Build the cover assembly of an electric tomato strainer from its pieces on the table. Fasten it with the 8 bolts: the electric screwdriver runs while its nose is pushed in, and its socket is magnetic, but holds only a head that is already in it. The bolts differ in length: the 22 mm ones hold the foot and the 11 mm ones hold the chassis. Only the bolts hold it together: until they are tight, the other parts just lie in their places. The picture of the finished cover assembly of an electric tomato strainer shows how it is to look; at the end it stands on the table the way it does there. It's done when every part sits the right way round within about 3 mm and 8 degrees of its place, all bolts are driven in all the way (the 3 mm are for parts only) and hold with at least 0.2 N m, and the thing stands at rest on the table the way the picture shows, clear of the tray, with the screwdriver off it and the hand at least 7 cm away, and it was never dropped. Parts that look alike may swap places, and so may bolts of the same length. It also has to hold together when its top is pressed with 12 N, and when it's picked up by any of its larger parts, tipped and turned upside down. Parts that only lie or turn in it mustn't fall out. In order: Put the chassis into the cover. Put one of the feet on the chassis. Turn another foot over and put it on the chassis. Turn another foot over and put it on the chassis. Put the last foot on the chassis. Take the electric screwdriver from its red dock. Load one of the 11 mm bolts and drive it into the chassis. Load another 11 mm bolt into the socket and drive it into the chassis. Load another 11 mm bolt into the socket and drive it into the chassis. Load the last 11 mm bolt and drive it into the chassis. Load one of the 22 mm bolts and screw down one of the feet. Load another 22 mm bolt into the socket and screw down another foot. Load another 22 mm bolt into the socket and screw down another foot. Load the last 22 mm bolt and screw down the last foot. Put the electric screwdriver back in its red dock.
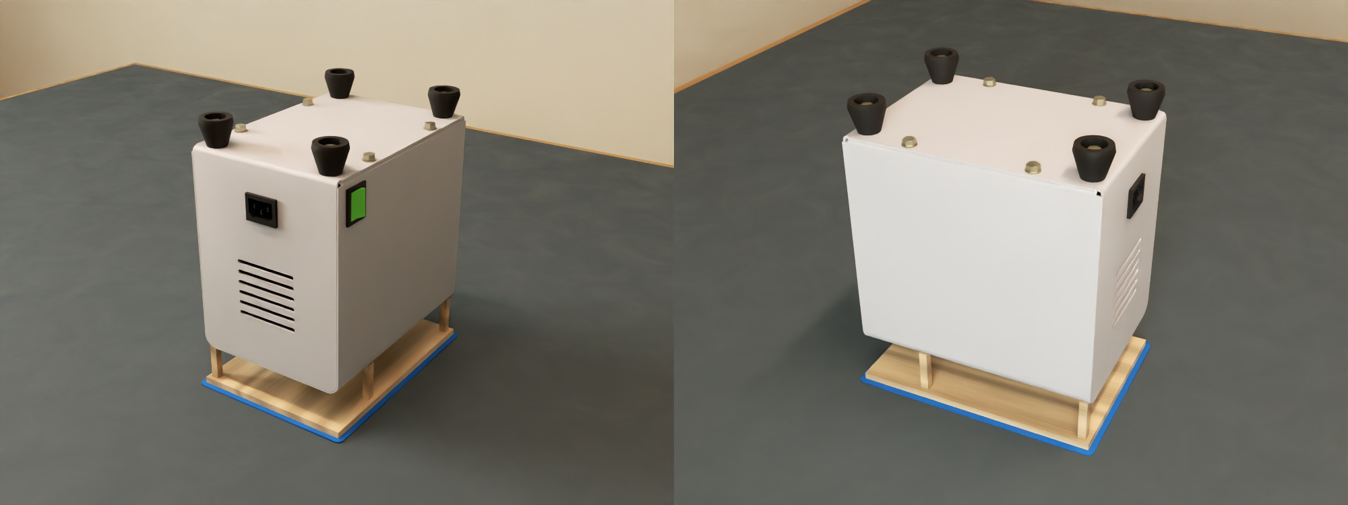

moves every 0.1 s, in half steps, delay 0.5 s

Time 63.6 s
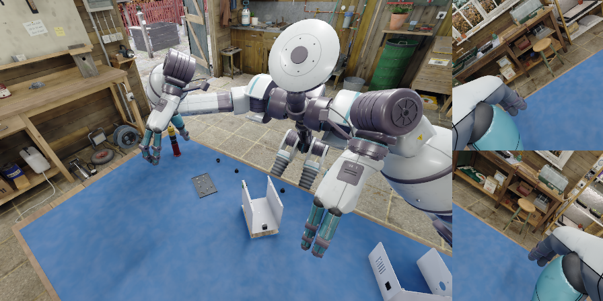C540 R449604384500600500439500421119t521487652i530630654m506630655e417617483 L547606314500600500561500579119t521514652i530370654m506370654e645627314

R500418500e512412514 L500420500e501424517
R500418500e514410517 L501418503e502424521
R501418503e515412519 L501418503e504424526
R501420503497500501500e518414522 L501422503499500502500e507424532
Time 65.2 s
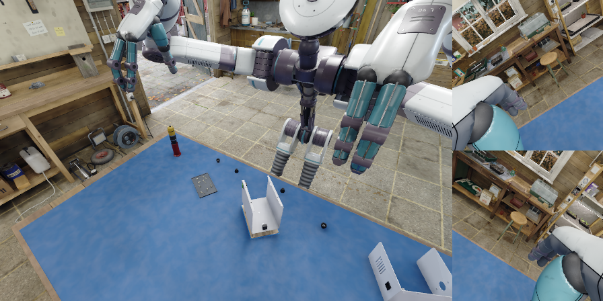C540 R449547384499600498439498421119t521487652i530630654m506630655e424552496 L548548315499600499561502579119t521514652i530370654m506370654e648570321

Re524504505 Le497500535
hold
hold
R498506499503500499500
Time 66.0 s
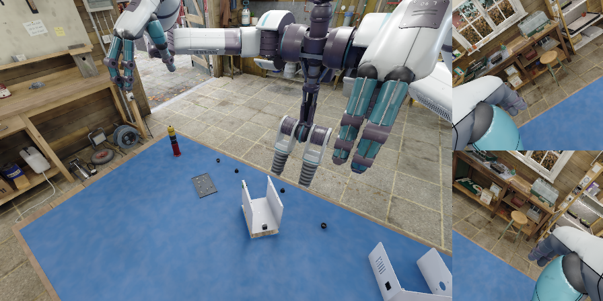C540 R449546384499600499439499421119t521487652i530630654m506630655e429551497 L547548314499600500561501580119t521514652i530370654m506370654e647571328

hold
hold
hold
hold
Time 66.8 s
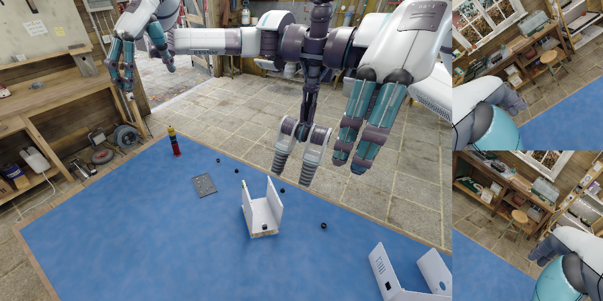C540 R449547383500600500439500420119t521487652i530630654m506630655e429552497 L547549314500600500561500580119t521514652i530370654m506370654e647572328

hold
hold
hold
hold
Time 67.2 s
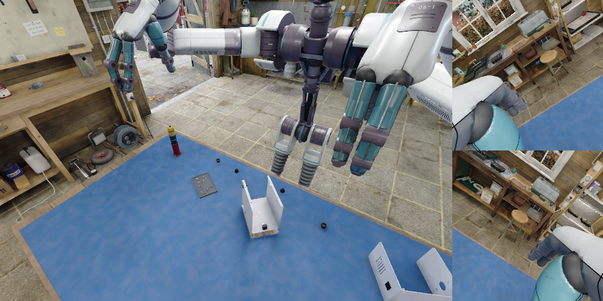C540 R449547383500600500439500420119t521487652i530630654m506630655e429551497 L547549314500600500560500580119t521514652i530370654m506370654e647571328

hold
hold
hold
hold
hold
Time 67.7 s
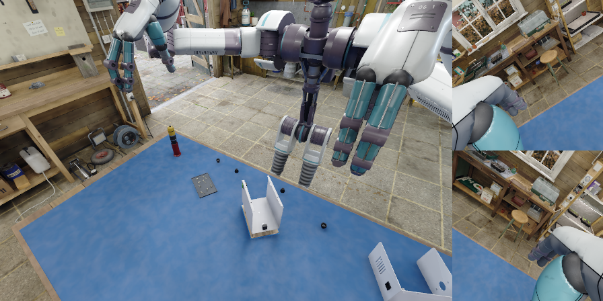C540 R449547383500600500439500420119t521487652i530630654m506630655e429551497 L547549314500600500561500580119t521514652i530370654m506370654e647571328

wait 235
Lt511494502i500495498m500498500
Lt549464500i502486494m500486498
Lt573427482i505467481m500467491
Lt561398457i507458470m500456482
Lt510393441m501462479
Lt481426456i503485485m501473481
Lt475462477i501494494m500486488
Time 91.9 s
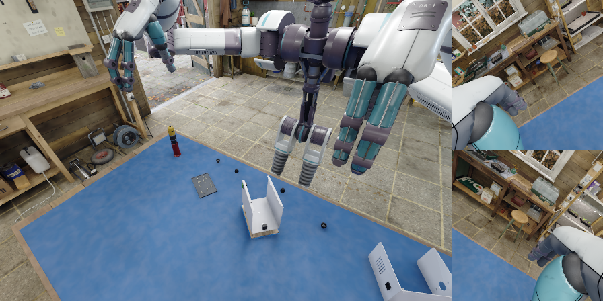C540 R449547383500600500439500420119t521487652i530630654m506630655e429551497 L547549314500600500560500580119t528511653i530369653m506369655e647571328

Lt486486490i500499498m500493493
Lt492495497
hold
Lt497499501i501495495
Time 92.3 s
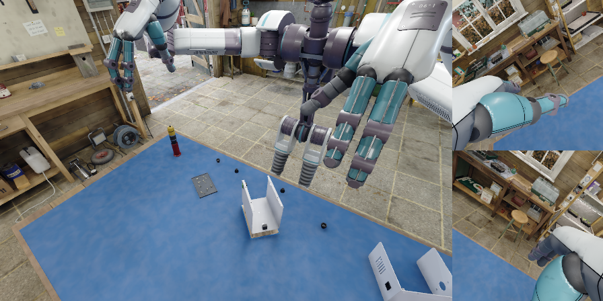C540 R449547383500600500439500420119t521487652i530630654m506630655e429551497 L547549314500600500560500580064t601412616i536331629m506325639e647571328

Rt501500500i500501500 Li501493491
Rt525515503i501509497m500505500
Rt562551494i503527486m500517496
Rt573587472i506538476m500535490 Lt501500499
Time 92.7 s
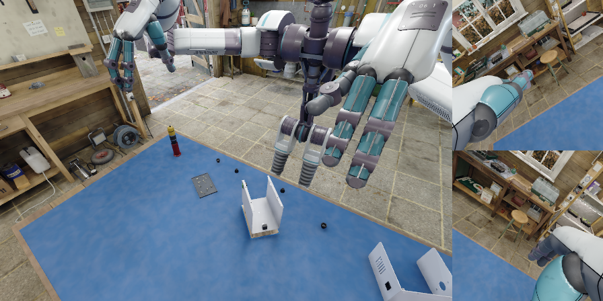C540 R449547383500600500439500420119t521487652i530630654m506630655e429551497 L547549314500600500560500580032t574372591i536330628m506310626e647571328

Rt544608448i506534474m501545480
Rt498595445i504520482m501535482
Rt477560463i502510490m501519486 Lt499500500
Rt477527483i501506493m500511489
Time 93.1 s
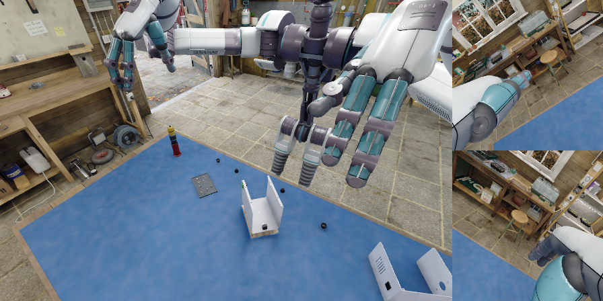C540 R449547383500600500439500421119t535493654i530634652m506633655e429551497 L547549314500600500561500580034t573372592i537326624m506310626e647571328

Rt486509497i501505494m500507492
Rt493503500i500501499
Rt496502500i501505494m500502498
Rt499501499
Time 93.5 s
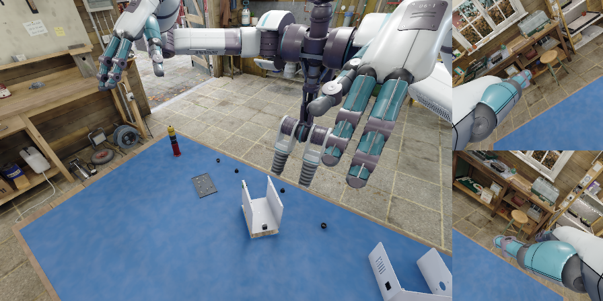C540 R449547383500600500439500421044t593611600i536670628m506681635e429551497 L547549314500600500560500580034t574372591i537326624m506310626e647571328

Rt499500500
Rt501500500 Le486516506
Rt499500500i500500499e504502501 Le471528506
Le470528503
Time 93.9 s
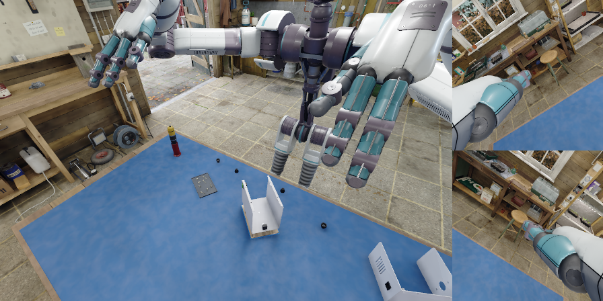C540 R449547383500600500439500421033t573627592i537672626m507689626e429551497 L547549314500600500561500580034t572372592i537326624m506310626e647571328

R512518495501502496500i500500499 L508516500501502503500
R532522485500504494500i501505493 L521520500503504509500e552516508
R557532478499506489500 L540532500505508516500
R577544476500506485500 L556548503508510521500e608546530
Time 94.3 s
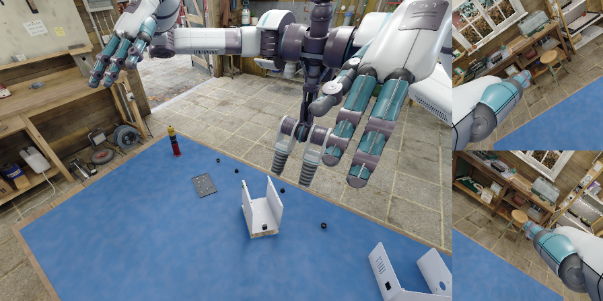C540 R449546383500600500439500420034t573628592i537674624m507689626e429551497 L547548314500600500561500579034t572372592i537326624m506310626e646573328

R581550477500508485500 L561558505509510524500
R576546478500508485500 L557556505509508524500
R568542477500506485500 L549554505510508522500
R560542477502506486500 L542548505509506519500
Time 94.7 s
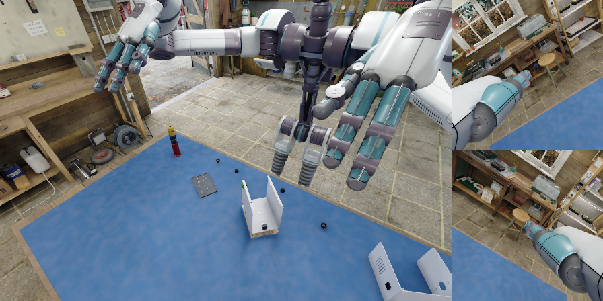C540 R454551381505600500437503422033t572628592i537673625m507689626e429553494 L550552314493600502563503578034t572372592i537326624m506310626e652580331

R555538477502506486500 L538544506509506519500
R555534479500506487500 L538540506509506519500
R552534483499506489500 L536540505507504517500e569534555
R547530483501504490500 L536538505508502515500e545550552
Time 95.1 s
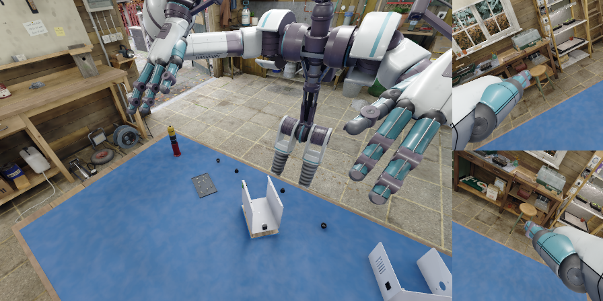C540 R470560376514599499434508425033t572628592i537674624m507689626e430557488 L561563315479597507567509574034t572372592i537326624m506310626e671589337

R545528485501504490500 L534540504508502515500
R547536483502506488500 L535544503507502517500
R553538479500506487500 L537544503509502518500
R558538476500506487500 L541544504509502518500
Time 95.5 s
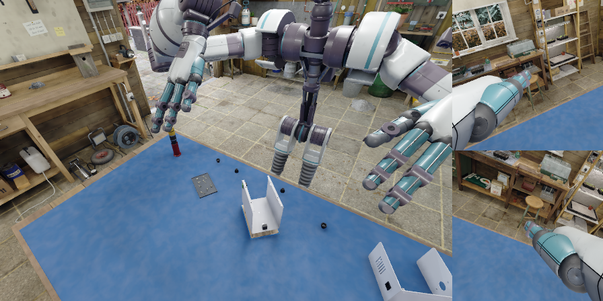C540 R482568372523597498432515429033t572628592i537674624m507689626e432561480 L568572317466593514569515571034t572372592i537326624m506310626e690596349

R569544473500506487500 L549554505510502520500e502598574
R579552470500508485500 L557564505514500523500
R585556470501508484500 L561570506515498526500
R584548472499508483500 L560566508515496526500
